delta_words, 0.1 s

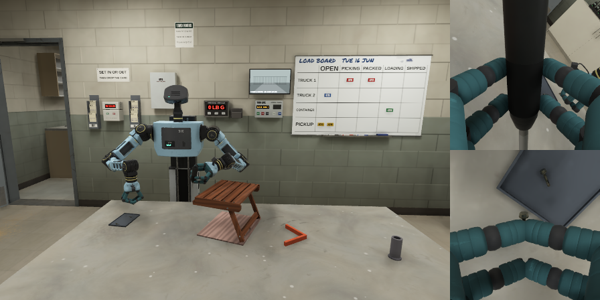R -512 565 1411, 0 100 0, -90 0 -44, 0, tips 19 -4 108, 19 4 109, -19 6 109, -19 -5 109. L -158 385 1340, -79 27 -54, -58 -60 55, 22, tips 19 19 130, 19 -19 130, -19 -19 130, -19 19 130. Base. Camera 625, 0 18 98, 100 0 0

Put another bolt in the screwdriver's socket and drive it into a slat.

R right 0 tipaway 0t500504497i500494495m500493495r500507495 L left 51 down 30 near 17 tipaway 10 ccw 2 tipleft 2 close 15t500478491i501534481m501536478r501464478 B500500500
